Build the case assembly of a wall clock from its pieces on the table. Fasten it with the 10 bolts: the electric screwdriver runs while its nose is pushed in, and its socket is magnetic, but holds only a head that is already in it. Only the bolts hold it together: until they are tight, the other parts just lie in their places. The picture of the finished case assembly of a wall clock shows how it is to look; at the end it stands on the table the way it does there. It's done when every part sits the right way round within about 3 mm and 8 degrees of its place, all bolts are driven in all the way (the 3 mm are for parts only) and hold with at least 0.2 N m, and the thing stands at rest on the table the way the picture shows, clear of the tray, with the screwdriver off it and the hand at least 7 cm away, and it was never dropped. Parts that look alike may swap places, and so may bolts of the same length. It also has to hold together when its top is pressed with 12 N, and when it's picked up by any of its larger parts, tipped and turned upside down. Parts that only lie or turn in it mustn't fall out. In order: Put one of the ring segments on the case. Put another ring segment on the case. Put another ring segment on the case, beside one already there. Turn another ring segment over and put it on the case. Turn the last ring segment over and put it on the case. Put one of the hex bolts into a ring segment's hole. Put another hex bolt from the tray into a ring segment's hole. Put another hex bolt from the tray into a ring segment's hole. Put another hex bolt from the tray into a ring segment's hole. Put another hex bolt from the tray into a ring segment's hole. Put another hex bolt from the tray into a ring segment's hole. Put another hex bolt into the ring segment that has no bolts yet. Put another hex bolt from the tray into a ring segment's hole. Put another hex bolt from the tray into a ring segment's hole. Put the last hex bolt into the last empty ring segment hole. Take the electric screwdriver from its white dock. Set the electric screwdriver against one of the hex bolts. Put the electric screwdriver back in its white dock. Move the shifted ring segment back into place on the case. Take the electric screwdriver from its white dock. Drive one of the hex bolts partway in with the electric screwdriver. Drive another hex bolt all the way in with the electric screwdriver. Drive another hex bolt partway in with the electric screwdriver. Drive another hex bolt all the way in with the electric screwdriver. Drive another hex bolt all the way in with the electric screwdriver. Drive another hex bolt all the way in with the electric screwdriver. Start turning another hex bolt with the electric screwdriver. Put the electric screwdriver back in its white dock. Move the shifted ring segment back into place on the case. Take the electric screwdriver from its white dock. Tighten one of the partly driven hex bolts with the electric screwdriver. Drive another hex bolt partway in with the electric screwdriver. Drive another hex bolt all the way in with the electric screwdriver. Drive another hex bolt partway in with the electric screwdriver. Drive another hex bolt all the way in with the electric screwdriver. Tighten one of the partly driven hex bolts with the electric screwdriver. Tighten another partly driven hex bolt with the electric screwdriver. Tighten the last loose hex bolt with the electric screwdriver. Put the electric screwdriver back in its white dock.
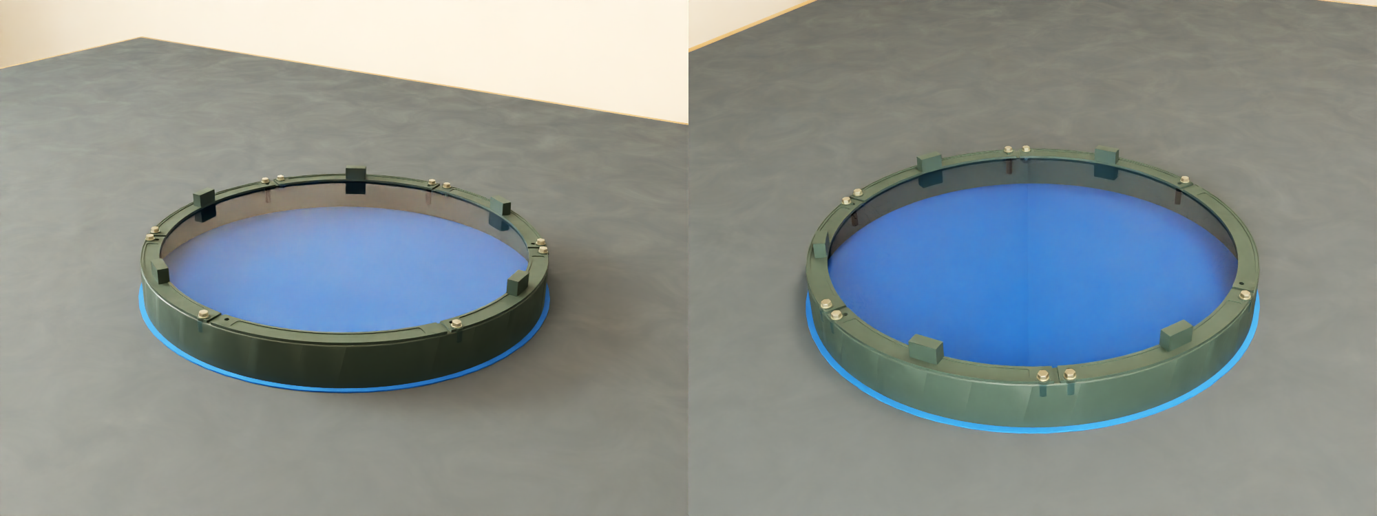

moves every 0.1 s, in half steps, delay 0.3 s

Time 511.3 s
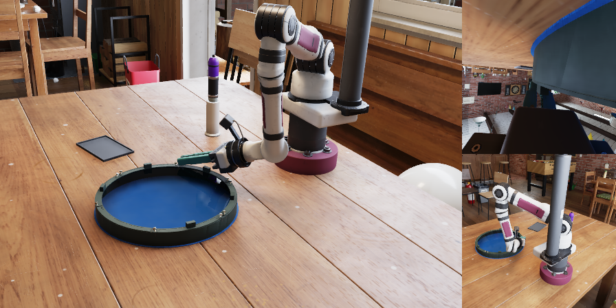C524 R471634542417533544454504411006

hold
hold
hold
hold
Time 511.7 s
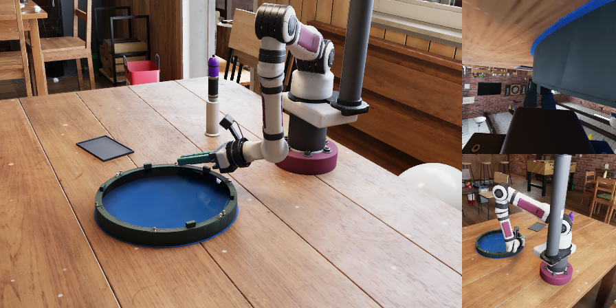C524 R471634542417533544454504411006

hold
hold
hold
hold
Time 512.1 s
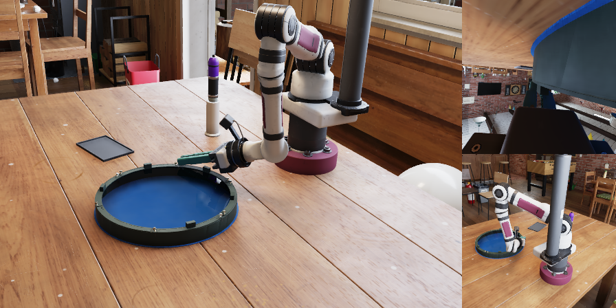C524 R471634542417533544454504411006

hold
hold
hold
hold
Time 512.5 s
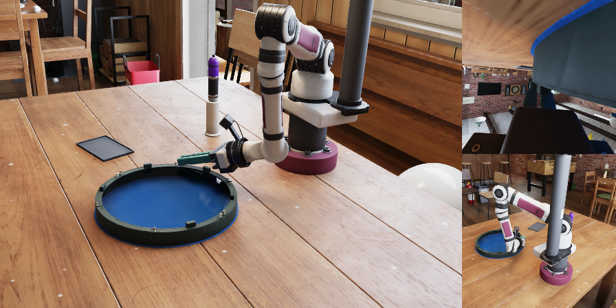C524 R471634542417533544454504411006

hold
hold
hold
hold
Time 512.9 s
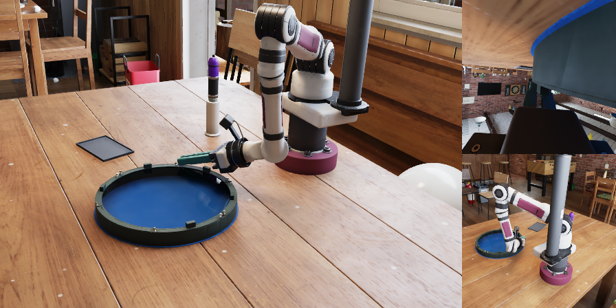C524 R471634542417533544454504411006

R500502500
R498502499500500500514
R499502497500500500505
R500500500
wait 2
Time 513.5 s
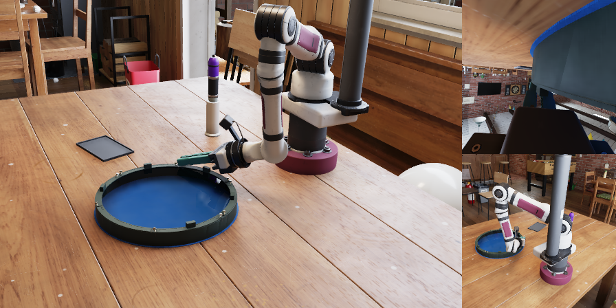C524 R471634541417533544454504411006

R500498500
R500494500
R500484504494506503500
R500476509485516506500
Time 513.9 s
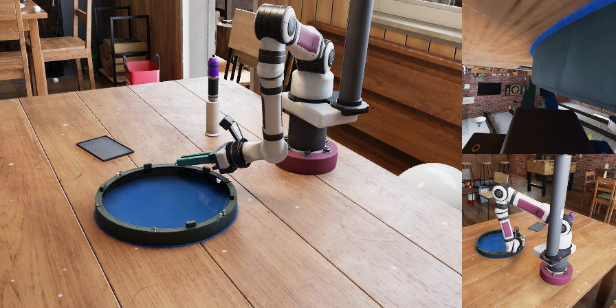C524 R471634541417533544454504411011

R498472521475528512500
R496472537468536517500
R495476543464540521500
R495480543460542524500
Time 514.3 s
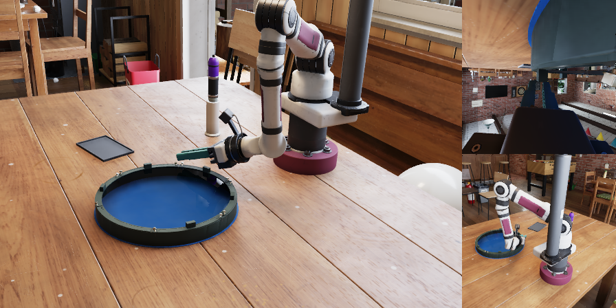C524 R471631543419534548447496415011

R496484541459544526500
R497488539462544525500
R499490536465546527500
R498490533465546527500
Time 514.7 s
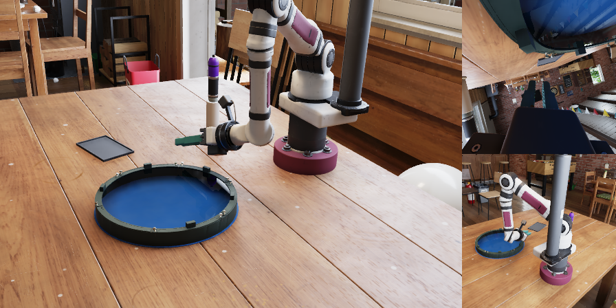C524 R470626552430538561428465440011

R500488534464546528500
R503488533466544529540
R503488531469546529540
R504488530469546529540
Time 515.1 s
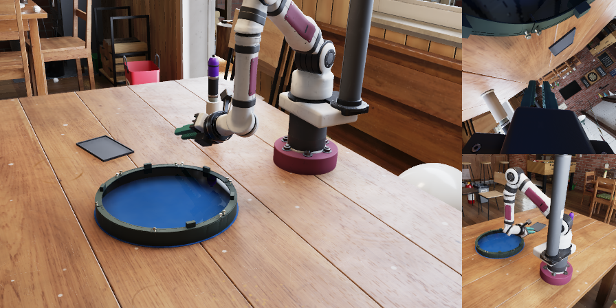C524 R470624560445544571424438479011

R505488528469546531527
R507488529471548532500
R505490528472548530500
R505490528472548530500
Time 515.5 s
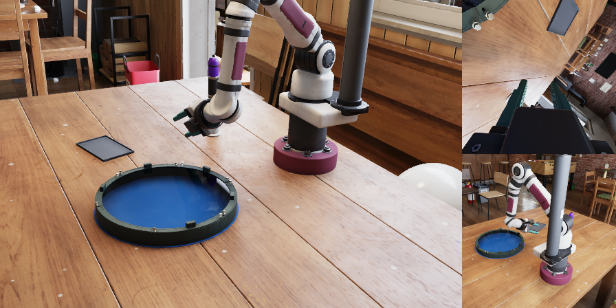C524 R471622567460552575440423521047

R505490528474550531500
R508490527476550532500
R508490527478550532500
R509488525478550532500
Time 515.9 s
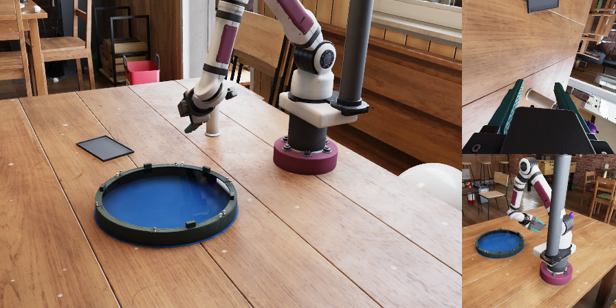C524 R473620573474560575472421554052

R510488524478550532500
R513490523481552531500
R514492524481552531500
R514492524481552531500
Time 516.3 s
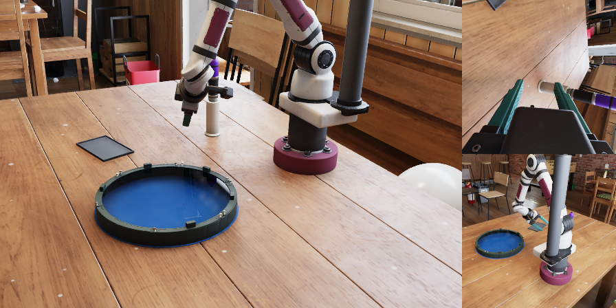C524 R475618578486569571515430570052

R514490524484554530500
R514488524486554531500
R514488524487554529500
R514490521487554529500
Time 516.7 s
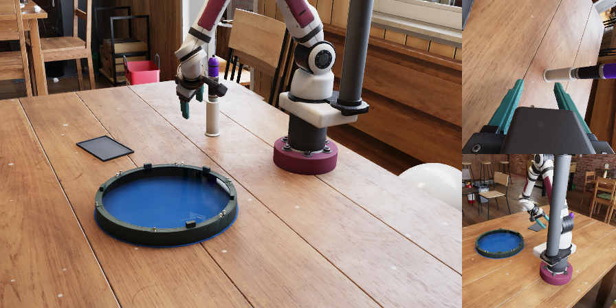C524 R478616583496577564556449565052

R514490521489556528500
R515490522490556527500
R516490525490556527500
R514490528490556527500
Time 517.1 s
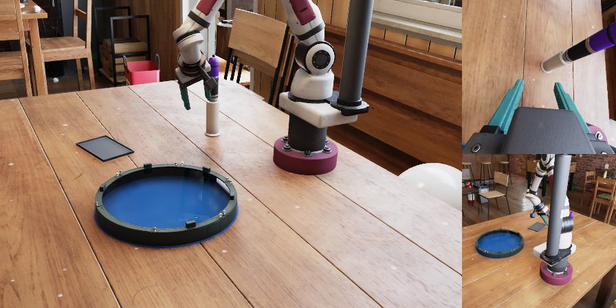C524 R480614588503583555587471539052

R512492529493552526500
R510494528495546522500
R509496525496536516500
R506500522497522510500
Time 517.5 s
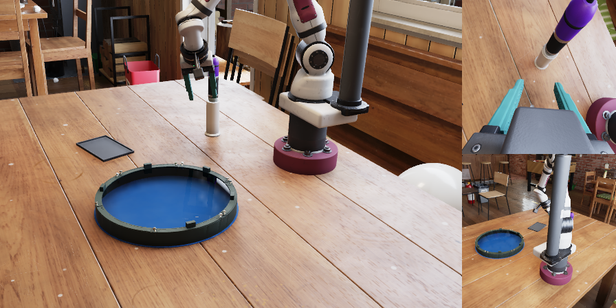C524 R483612593507588546600492500052

R506500515500510504500
R502498508
hold
hold
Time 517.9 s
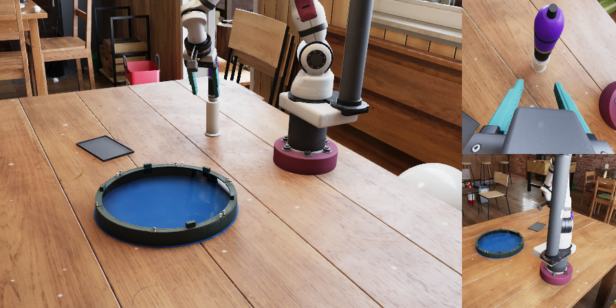C524 R485611598508591542597502478052

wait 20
R501500503
R502500508
R507500524
R512498541
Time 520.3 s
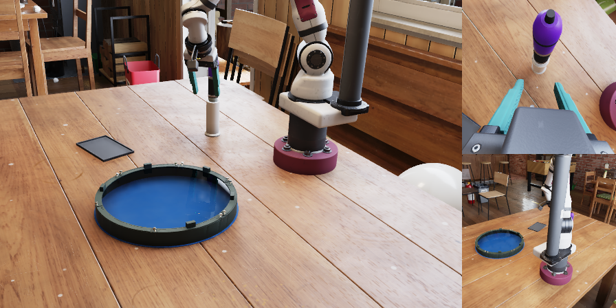C524 R485611599508590542597502477052

R518500555
R520502561
R514500551
R509498534
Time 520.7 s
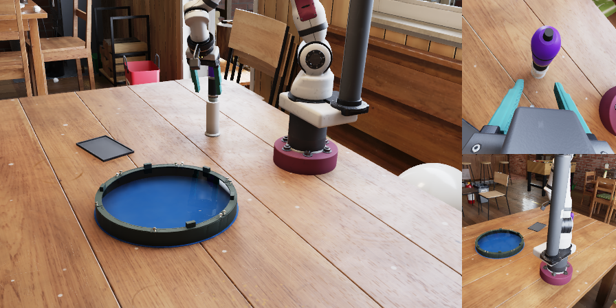C524 R487611604508591542597502477052

R505498521
hold
R501498503
hold
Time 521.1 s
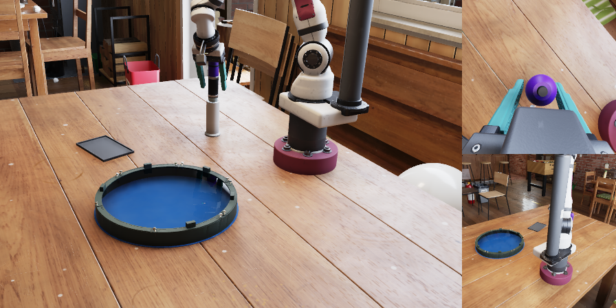C524 R490611614508591542597502477052

R499500502
R500500500500500500460
R500500500500500500460
R500500500500500500460
hold
R500500500500500500463
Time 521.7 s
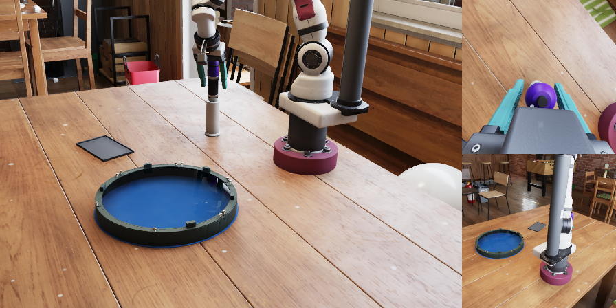C524 R490611616508590542597502477052

hold
hold
hold
hold
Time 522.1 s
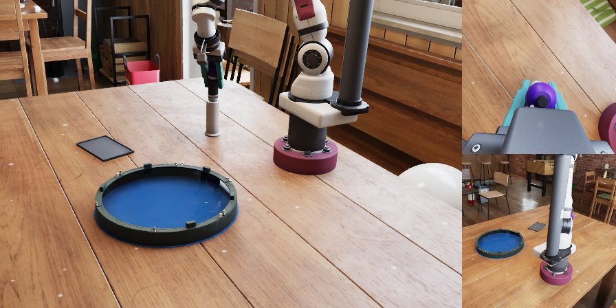C524 R490611616507590542597502477030

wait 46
R502498501
R502492501
R503474499
R501454498
R498428499
R497408501
R499400502
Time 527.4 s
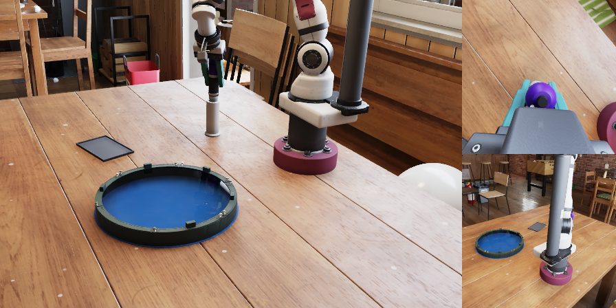C524 R490608616508590542597502477030

R497402501503498499500
R490422490503496499500
R481450476503494499500
R471476457503490499500
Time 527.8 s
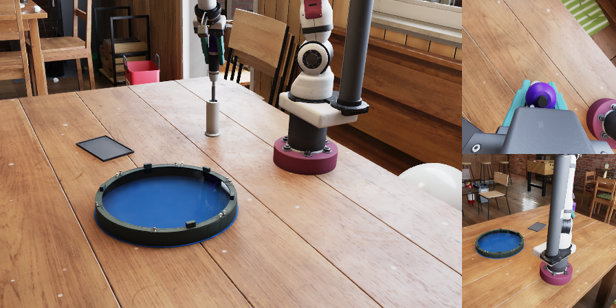C524 R490591615507591542597502478030

R462498441503484499500
R452512429503478499500
R447518421502474501500
R445518416502476501500
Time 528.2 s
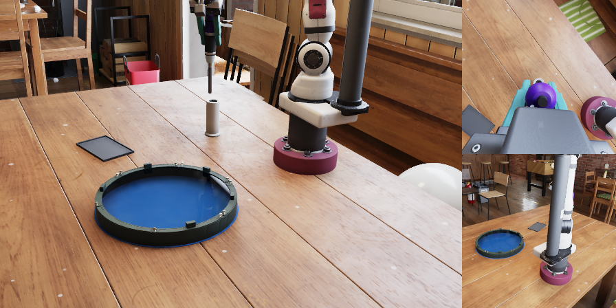C524 R487579610506590544598502482030

R446518414501478503500
R447516412499478502500
R446516411499480502500
R444518411499484502500
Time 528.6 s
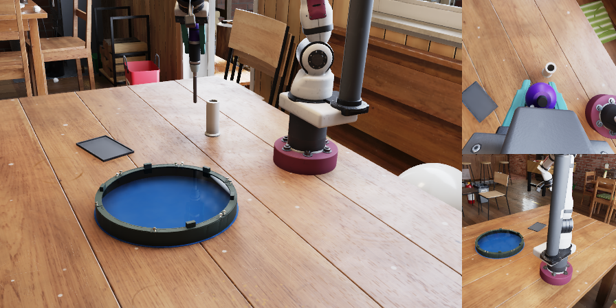C524 R476582594499588547600502499030

R444520411497486501500
R444520411497486501500
R445522409496488503500
R445520409495490502500
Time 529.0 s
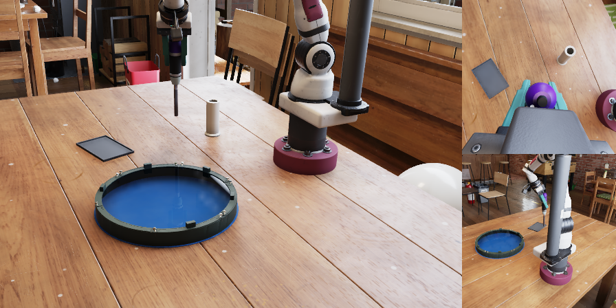C524 R464586575492588548599502512030

R444516411496490500500
R444514411496490500500
R445516409495492502500
R449520418495494502500
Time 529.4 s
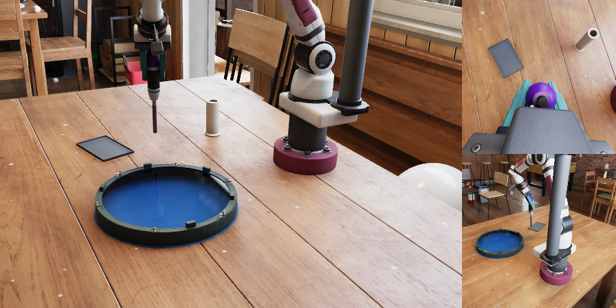C524 R453590556489588545598502520030

R456522431495494502500
R469522452496494503500
R482522474497496501500
R490518490
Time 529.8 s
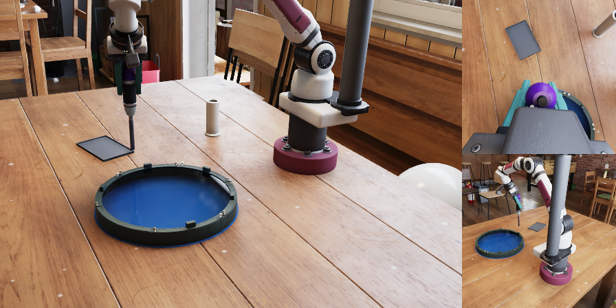C524 R441593537487590543597502525030

R495510497
hold
R500500500
hold
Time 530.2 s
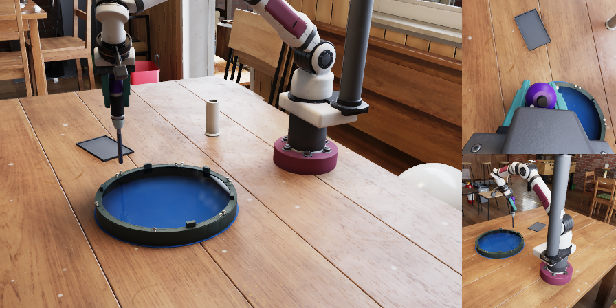C524 R437598530486590540596503528030

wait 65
R504500505496498503500
R508502507493498505500
R511506508487500507500
R512508511487502507500
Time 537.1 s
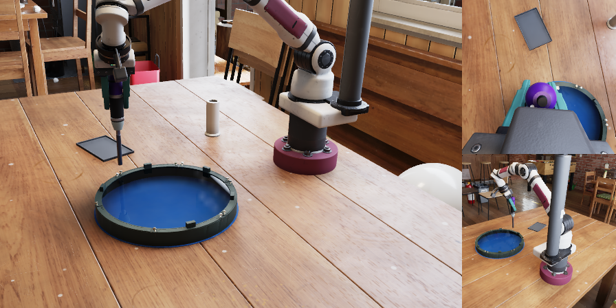C524 R437599530485590540596503528030

R510508510488502505500
R508508507491500504500
R507506504494500503500
R504504500
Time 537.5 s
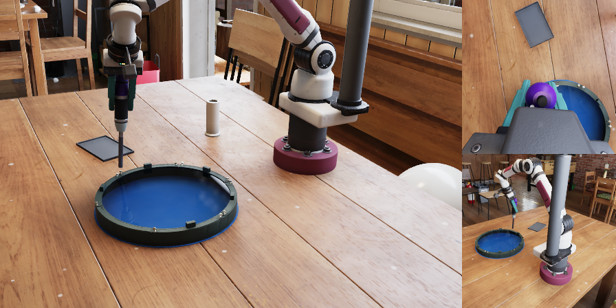C524 R439601532481593532596510528030

R501506498
R499508497
R499508497
R500510500
